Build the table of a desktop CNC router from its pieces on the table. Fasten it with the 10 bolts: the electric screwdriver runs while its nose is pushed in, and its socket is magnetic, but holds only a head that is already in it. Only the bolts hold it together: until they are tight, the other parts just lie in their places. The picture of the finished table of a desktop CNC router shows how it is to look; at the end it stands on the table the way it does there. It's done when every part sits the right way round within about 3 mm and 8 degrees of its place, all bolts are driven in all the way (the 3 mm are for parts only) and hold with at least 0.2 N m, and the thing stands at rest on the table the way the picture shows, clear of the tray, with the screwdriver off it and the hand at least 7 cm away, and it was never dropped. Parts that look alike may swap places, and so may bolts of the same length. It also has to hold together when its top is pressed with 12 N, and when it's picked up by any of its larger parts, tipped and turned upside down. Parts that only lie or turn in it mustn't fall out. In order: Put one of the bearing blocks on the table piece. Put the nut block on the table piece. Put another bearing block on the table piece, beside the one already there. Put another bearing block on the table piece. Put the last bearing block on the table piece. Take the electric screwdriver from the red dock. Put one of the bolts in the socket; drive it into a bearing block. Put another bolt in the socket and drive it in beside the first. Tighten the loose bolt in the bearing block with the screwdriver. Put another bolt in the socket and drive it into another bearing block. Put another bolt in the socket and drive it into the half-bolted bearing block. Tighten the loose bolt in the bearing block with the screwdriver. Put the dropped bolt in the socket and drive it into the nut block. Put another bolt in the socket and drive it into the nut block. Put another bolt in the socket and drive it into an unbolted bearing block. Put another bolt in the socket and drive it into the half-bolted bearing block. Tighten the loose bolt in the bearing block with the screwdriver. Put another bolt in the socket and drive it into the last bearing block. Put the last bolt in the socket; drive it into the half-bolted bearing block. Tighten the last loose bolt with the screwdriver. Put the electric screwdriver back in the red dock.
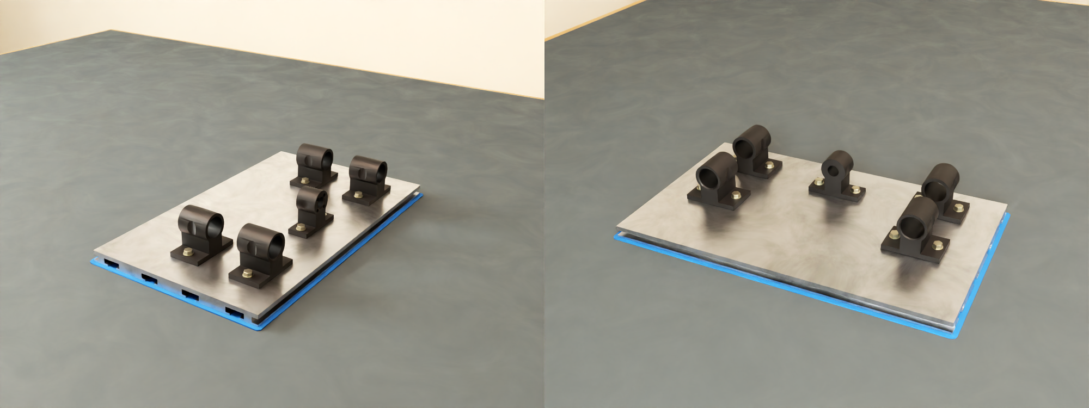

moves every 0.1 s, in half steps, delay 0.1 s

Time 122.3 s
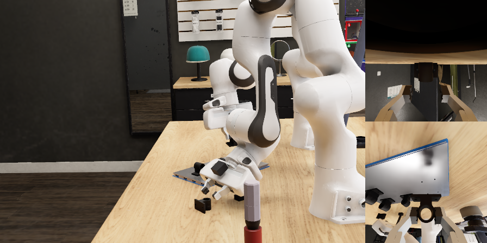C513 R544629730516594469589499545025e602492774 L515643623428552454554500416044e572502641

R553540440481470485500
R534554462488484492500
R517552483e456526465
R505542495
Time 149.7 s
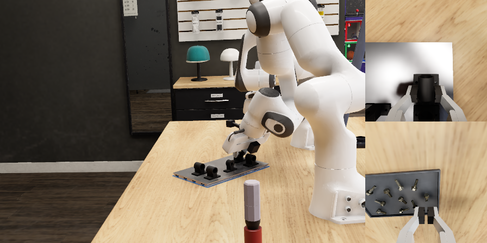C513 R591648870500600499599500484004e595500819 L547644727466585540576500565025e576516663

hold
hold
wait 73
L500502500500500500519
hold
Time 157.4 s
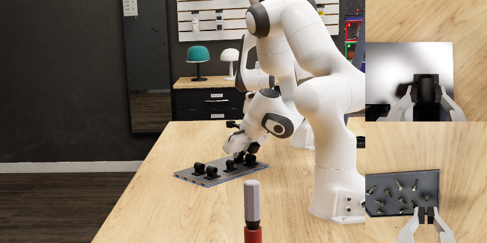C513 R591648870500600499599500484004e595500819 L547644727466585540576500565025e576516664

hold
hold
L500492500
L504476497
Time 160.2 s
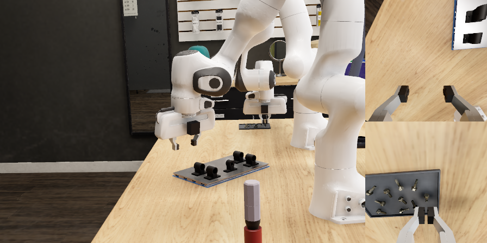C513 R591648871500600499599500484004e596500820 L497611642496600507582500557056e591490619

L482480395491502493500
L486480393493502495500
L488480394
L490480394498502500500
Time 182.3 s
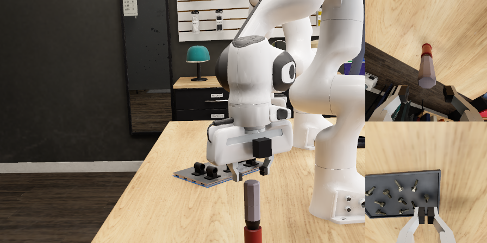C513 R591649870500600499599500484004e595500820 L536598525500600500588500548056e599488607

R500510502 L500540502
R500506502 L500544502
R502504502 L500540500
R501502504 L502530500
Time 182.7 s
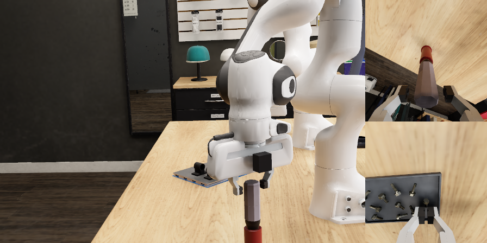C513 R591651871500600499599500484004e594502823 L536607525500600500588500548056e596489601

R501500506 L502518500500500500460
R502500510 L500508500500500500460
R502500510 L500504500500500500460
R502500510 L500500500500500500460
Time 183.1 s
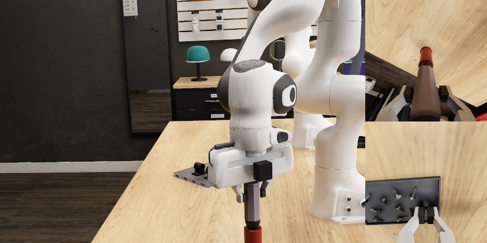C513 R592651873500600499599500484004e594503823 L536610525500600500588500548033e595489600

R502498510 L500500500500500500490
L500500500500500500490
R500498498 L500500500500500500490
hold
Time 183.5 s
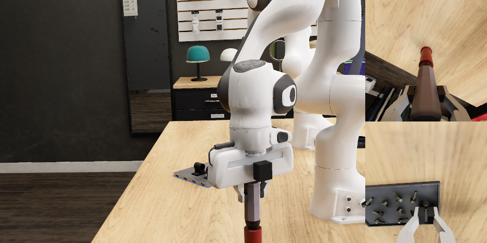C513 R592651874500600499599500484004e594503824 L536610525500600500588500548033e595489600

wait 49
R500500500500500500506
R500500500500502500500
R500500502
hold
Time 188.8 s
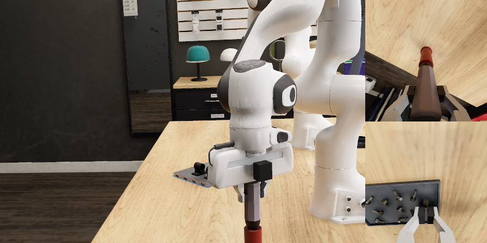C513 R592651873500600499599500484010e594503823 L536610525500600500588500548033e595489600

R500502500
R500506498
R500506500
R502504500
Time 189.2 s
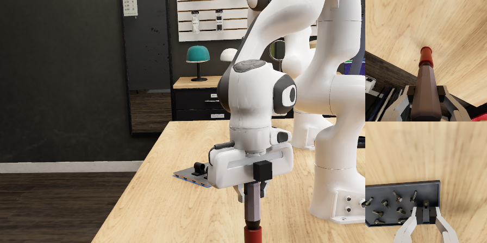C513 R592651873500600499599500483010e594503824 L536610525500600500588500548033e595489600

R500502500
R500502500
R500502500
hold
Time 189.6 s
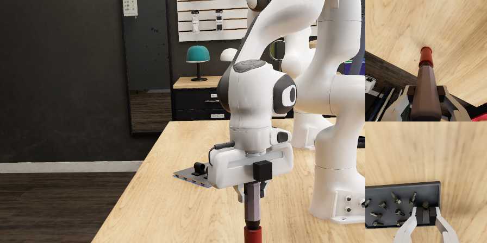C513 R592652873500600499599500484010e594503825 L536610525500600500588500548033e595489600

hold
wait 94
R500500500500500500490 L500498500
L500482500
L500458500
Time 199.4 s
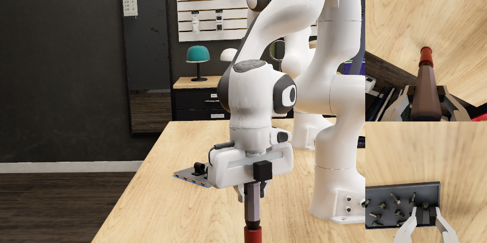C513 R592652873500600499599500483003e594504825 L536610525500600500588500548033e595489600

L500426500
L500402500e530496560
L500390498
R500498500 L496390501
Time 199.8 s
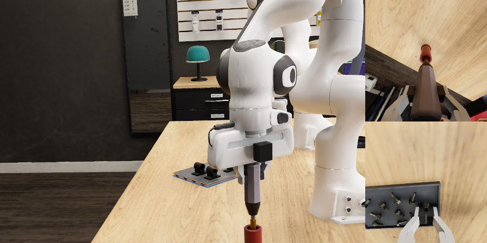C513 R592652873500600499599500483003e594503825 L536597525500600500588500548033e600488608

R500484502 L483400517500502500500
R500464500 L464414539500504500500
R494438499500506500500 L447438560500506500500
R487418496500512500500 L439460571500506500500e505504528
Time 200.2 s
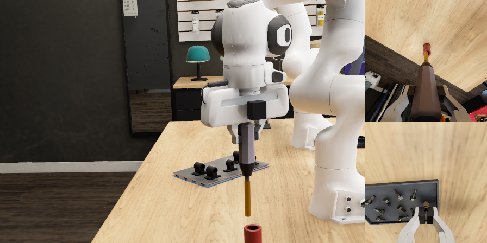C513 R592647873500600499599500483003e597499817 L531574530500600499589501547033e606489619

R472420490500520500500 L439476571500508500500
R455438483500528500500 L444482566502510500500
R442450479500534500500 L444486564502510500500
R427458476500544502500 L437488571500512500500
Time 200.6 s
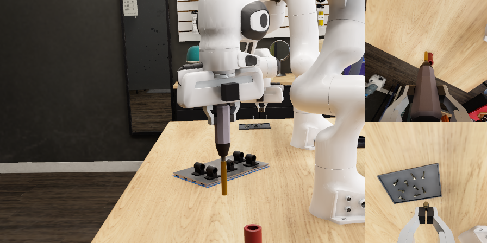C513 R586633872501600500595499469003e609492807 L521570543500600500591500542033e607490622

R412466472498554502500 L430490581500514500500
R401476468498560500500 L431490587500514500500
R399482464500560500500 L440490589500514500500
R400486458500560502500 L447488594500514502500e498502512
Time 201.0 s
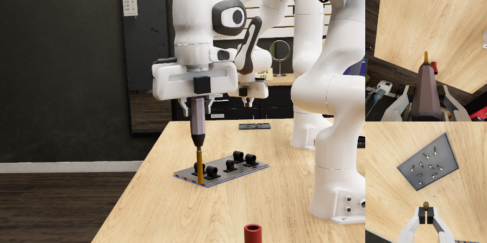C513 R566626865501600500572499431003e612490803 L505568562500600499595500532033e606489622

R402486449500560502500 L453490597502514502500
R407486443500558502500 L460490600502514502500
R412486436500558502500 L466490601500512500500
R419488428498558500500 L475488606500514500500
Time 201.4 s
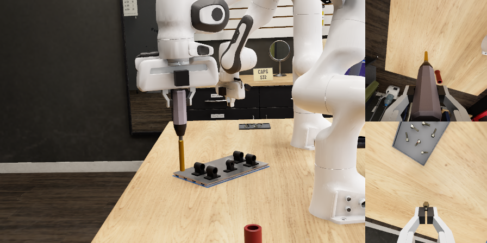C513 R546623855501600500535500406003e608491800 L496566583500600500597500523033e607490625

R422486424500558498500 L484490608500514500500e513504518
R430488422500558490500 L492490609500514500500
R436488421499556480500 L496490608502514500500
R447490424495550468500 L500490608502514500500
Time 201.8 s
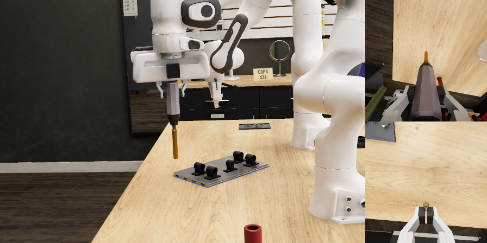C513 R531620841504600500497500400003e604491797 L493564604500600499599500514033e609491627

R456490428489546461500 L502490609502514500500e517506515
R464492433485542456500 L504492609500514500500
R469492434480540455500 L506492607500514500500
R470492432476540455500 L506492607502512500500
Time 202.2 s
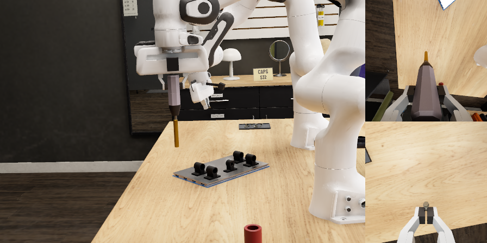C513 R521618825528595489462500407003e593494794 L494563627500600499600500504033e612492630

R472492430473540458500e423542489 L508490606502512500500e503502506
R472492430469542461500 L510492606500514500500
R472490430467542461500 L512492608500514502500
R474490429463542464500 L514492607502514500500
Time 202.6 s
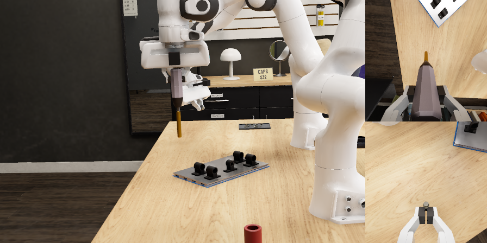C513 R515616810547579461437500423003e578502791 L496561649500600500600500495033e613492631

R478490427460542468500 L514492607502514500500e486498500
R480490426457542473500 L514492607500514500500
R478490429457544475500 L516494609500514500500
R479490424456546479500 L516494609502514500500e467496495
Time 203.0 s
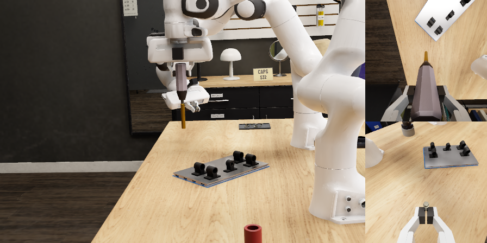C513 R509614792546549426415500448003e567511795 L499560675500600499599500483033e609491630

R478490418459548483500 L519492610502514500500
R479490410466548490500 L518492608502514500500
R478490404475548494500 L518494607502514500500
R481490400486538498500 L518494607500514500500
